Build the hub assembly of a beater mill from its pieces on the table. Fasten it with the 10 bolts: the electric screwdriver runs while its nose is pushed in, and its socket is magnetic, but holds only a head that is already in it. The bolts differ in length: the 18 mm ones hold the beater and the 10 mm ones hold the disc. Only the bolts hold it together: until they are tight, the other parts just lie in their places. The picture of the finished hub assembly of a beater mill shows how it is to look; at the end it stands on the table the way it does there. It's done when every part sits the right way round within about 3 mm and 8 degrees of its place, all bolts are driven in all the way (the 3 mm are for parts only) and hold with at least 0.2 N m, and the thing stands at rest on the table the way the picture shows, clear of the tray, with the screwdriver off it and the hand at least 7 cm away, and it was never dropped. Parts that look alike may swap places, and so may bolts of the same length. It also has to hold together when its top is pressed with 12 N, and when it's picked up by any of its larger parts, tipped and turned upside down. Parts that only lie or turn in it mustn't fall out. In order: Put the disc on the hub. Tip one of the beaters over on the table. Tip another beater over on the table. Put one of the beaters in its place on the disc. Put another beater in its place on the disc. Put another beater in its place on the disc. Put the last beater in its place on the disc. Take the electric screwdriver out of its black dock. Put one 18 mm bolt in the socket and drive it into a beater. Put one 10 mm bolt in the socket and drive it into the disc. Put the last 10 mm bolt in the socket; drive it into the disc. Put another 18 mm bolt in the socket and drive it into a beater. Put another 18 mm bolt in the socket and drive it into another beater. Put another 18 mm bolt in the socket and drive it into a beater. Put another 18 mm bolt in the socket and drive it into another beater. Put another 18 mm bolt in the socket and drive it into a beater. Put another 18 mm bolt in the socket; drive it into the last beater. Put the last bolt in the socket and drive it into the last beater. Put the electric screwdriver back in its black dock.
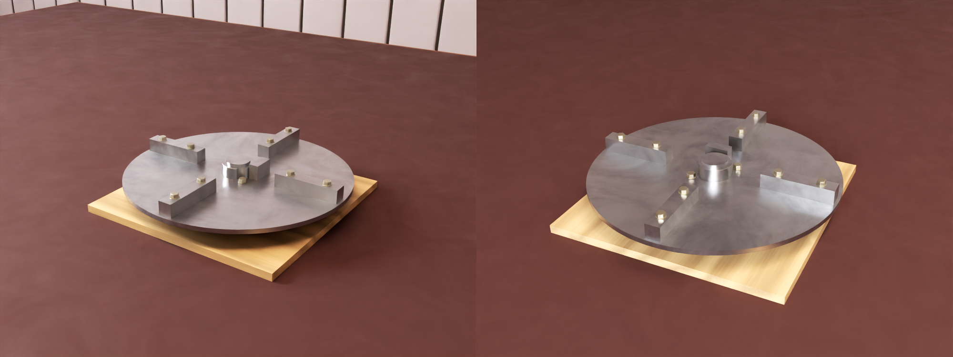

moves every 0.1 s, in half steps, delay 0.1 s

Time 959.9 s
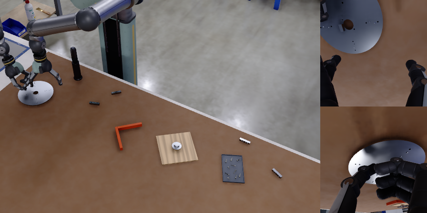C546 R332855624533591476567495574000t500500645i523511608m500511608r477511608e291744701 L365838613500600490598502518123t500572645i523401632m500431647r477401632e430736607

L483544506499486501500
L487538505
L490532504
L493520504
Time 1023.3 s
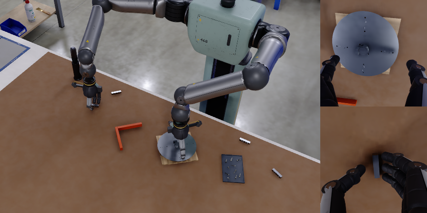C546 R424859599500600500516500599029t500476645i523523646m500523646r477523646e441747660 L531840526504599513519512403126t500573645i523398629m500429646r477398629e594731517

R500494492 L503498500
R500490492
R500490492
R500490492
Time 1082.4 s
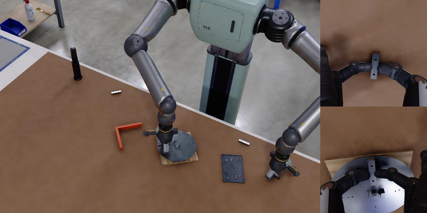C546 R514858533498600509482490598005t500486629i523587641m500508630r477594637e482748580 L640863499508600506419510442007t500515629i523408638m500490630r477411639e683745526

Rt500499500m500501500
hold
Rt500498500m500502500
Rt500498500
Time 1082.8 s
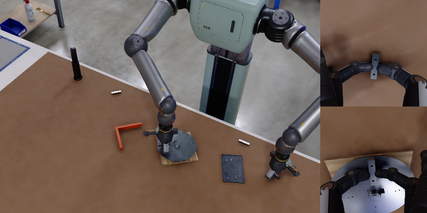C546 R514858533498600509483490598007t500485628i523587641m500510630r477594637e483748580 L640863499508600506419510442005t500514629i523407637m500492630r477413641e683745526

Rt500495500m500504500
Rt500490502i500506496m500509500r500504497
Rt500488501i500511492m500510500r500506495
Rt500488501i500512491r500506495
Rt500490501i500510492r500504496
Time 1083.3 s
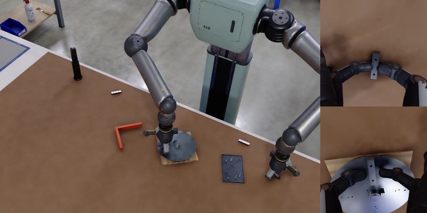C546 R514857533498600509482490598022t500478628i523593636m500518630r477597634e482748580 L640863499508600506419510442005t500514629i523407637m500492630r477413641e683745526

Ri500507495m500502500r500504496
hold
Ri500502498r500502498
Rt500498502
R499496501t500500502 L499494501
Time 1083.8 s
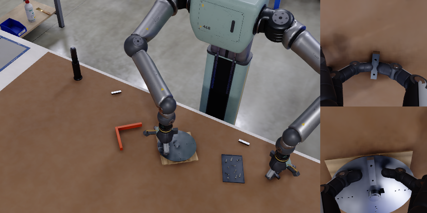C546 R514857533498600509482491598031t500471628i523602630m500521630r477596635e482748580 L640863499508600506419510442005t500514629i523407637m500492630r477413641e683745526

R500490503r500504497 L499486504
R500482503t500502501 L502476504
R502470504t500505500 L502464504m500504499
R500460506t500506499r500504496 L503454503
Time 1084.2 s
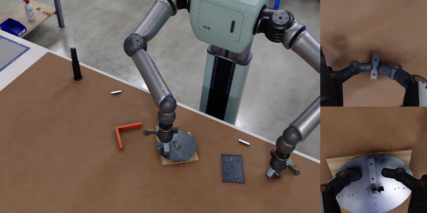C546 R515855533498600509482491598031t500472630i523602629m500521630r477598633e481746580 L640860499508600506419510443005t500514629i523407637m500492630r477413641e684743527

R496456507r500504496e494462497 L500448503t500497499
R490456516500498500500 L499444501m500504498
R484462529t500499500m500502500e475462512 L492448503500502500500
R470474546t500499500 L473456508500504500500
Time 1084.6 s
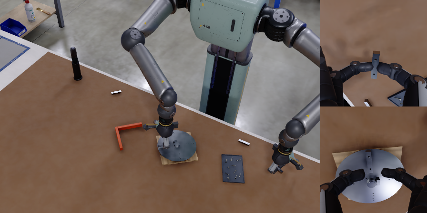C546 R514847534498600509482491598026t500477629i523602629m500521630r477598633e479740581 L640850499508600505419510442005t500514629i523407637m500492631r477413641e687739529

R459480558500498500500 L452466512501506499500
R449488568 L431480514501508499500
R448492575501498499500 L414490515500510500500
R448492578501498499500 L410496519500510500500
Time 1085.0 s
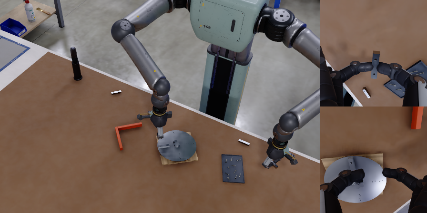C546 R504842547498600509481491598029t500476629i523602629m500523631r477598633e464735593 L628843501509599505416510447005t500514629i523406637m500492631r477413641e680739523

R447492582500496500500 L410498522500510500500
R447496585 L406496523500510500500e418496455
R448498589501498501500e454490572 L402494525500512500500e404480453
R448500589503498500500 L401488519500512500500e400472457
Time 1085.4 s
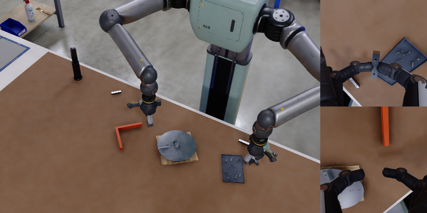C546 R493842565498600509479491597029t500476629i523602629m500523631r477598633e452733609 L608843505509599505412510454005t500514629i523406637m500492631r477413641e663739514

R450500585500498500500 L403490518500510500500
R450502585500496500500e467492584 L404494519500510500500e403496477
R448498580 L403498523500512500500e396488481
R448498580e477492588 L406502523500512500500e394486487
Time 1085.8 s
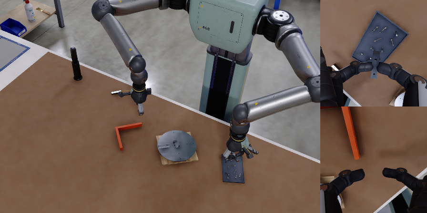C546 R483842580498600509477491597029t500476629i523602629m500523631r477598633e446731623 L589842508510599504409510460005t500514629i523406637m500492631r477413641e648737509

R448500580503498500500 L410500519500510500500
R451496575500496500500 L410496519500510503500
R452500579 L410498525500512503500
R452498579500498500500 L409494523499512501500
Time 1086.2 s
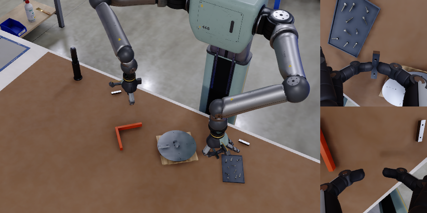C546 R470842599498600509475491596029t500476629i523602629m500523631r477598633e441730649 L566842512510599503405510469005t500514629i523406637m500492631r477413641e622736508

R454498580 L407494522500512500500e399494519
R454498577501498501500e511508596 L407494522500510500500e396480525
R456502575 L410496522499510501500
R463510564501498501500 L424504519499510501500
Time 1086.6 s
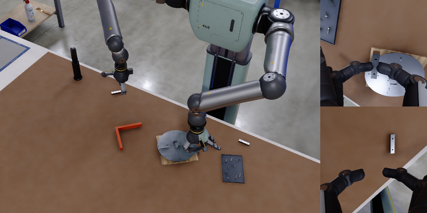C546 R460841614498600509473491596029t500476629i523602629m500523631r477598633e442731666 L548841516510599503403510476005t500514629i523406637m500492631r477413641e605734511

R470518546 L438512516499508501500
R481534532 L462530511500506500500
R489542517500498500500 L482538505
R496544507 L494544500
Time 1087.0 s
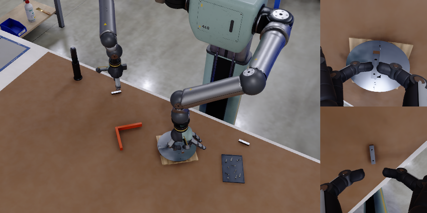C546 R452848625498599510472490596029t500476629i523602629m500523631r477598633e444734677 L533846520511599502402511482005t500514629i523406637m500492631r477413641e590739517

R499540501 L501542499
R501528501 L503532500
R501516501 L501516501
L503506503
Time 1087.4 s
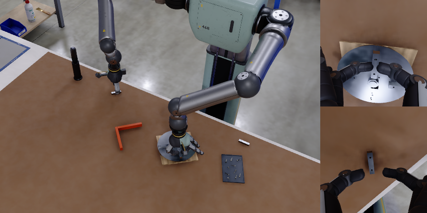C546 R452855626498600510472490595029t500476629i523602629m500523631r477598633e443735674 L533854519510599502402510482005t500514629i523406637m500492631r477413641e588743519

hold
L503498500
hold
R503498500
hold
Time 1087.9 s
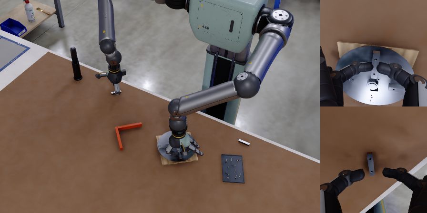C546 R452856625498600509472490595029t500476629i523602629m500523631r477598633e443735674 L533854519510599502402510482005t500514629i523406637m500492631r477413641e588743519

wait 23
L503500500
L503504500
L504506501
L506506500
L504506498
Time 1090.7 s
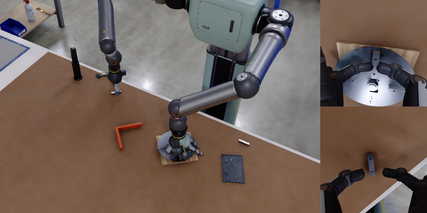C546 R452856625498600509472490595029t500476629i523602629m500523631r477598633e443735674 L533855519510599502402510482005t500514629i523406637m500492631r477413641e588744519

L503504500
L503504503
L503504503
L503504500
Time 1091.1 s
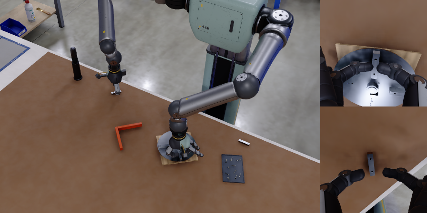C546 R452856625498600509472490595029t500476629i523602629m500523631r477598633e443735674 L533857519510599502402510482005t500514629i523406637m500492631r477413641e588745519

hold
hold
hold
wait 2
Le500510503
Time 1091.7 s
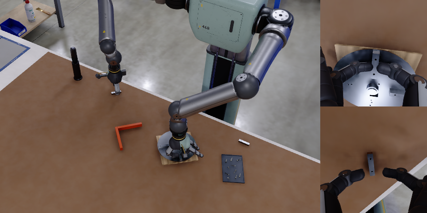C546 R452856625498600509472490595029t500476629i523602629m500523631r477598633e443735674 L533857519510599502402510482005t500514629i523406637m500492631r477413641e588745519

hold
hold
hold
hold
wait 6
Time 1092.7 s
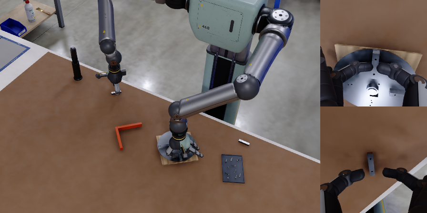C546 R452856625498600509472490595029t500476629i523602629m500523631r477598633e443735673 L533857519510599502402510482005t500514629i523406637m500492631r477413641e589746519

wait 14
L503498503
hold
hold
L502502504
hold
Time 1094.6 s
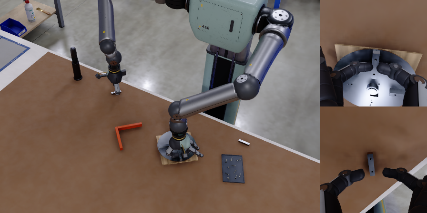C546 R452856625498600509472490595029t500476629i523602629m500523631r477598633e443735673 L533857519510599502402510482005t500514629i523406637m500492631r477413641e589746520

L503504503
hold
L503502500
hold
